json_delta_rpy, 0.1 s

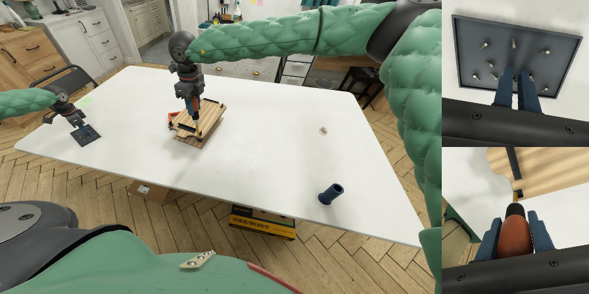R 608 249 231, -1 -2 -100, 97 -25 -1, 35. L 553 861 18, 0 0 -100, 50 87 0, 9. Camera 137 28 608, 63 15 -76, 24 -97 0

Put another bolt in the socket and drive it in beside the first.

{"right": {"position": {"x": 0.0, "y": -0.2, "z": 2.0}, "grip": 0.00}}
